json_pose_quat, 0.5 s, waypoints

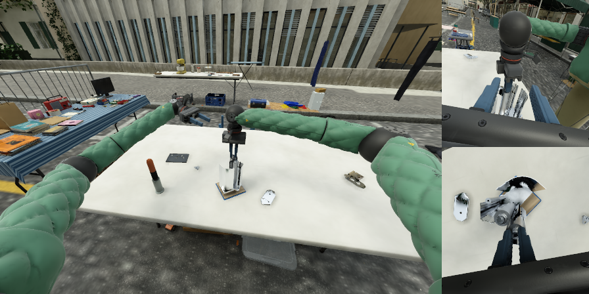R 761 37 218, -9 -2 -100, 6 100 -2, 12. L 826 196 360, -41 -90 -18, -91 41 0, 51. Base. Camera 153 16 677, 82 12 -56, 14 -99 0
{"right": {"position": [0.761, 0.037, 0.218], "rotation": [0.046, -0.029, -0.998, 0.011], "gripper": 0.012}, "left": {"position": [0.826, 0.196, 0.360], "rotation": [0.538, 0.415, -0.646, 0.348], "gripper": 0.051}, "base": [0.000, 0.000, 0.000]}

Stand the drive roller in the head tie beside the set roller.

{"right": {"position": [0.761, 0.036, 0.214], "rotation": [0.034, -0.029, -0.999, 0.005], "gripper": 0.000}, "left": {"position": [0.825, 0.195, 0.361], "rotation": [0.537, 0.414, -0.647, 0.349]}}
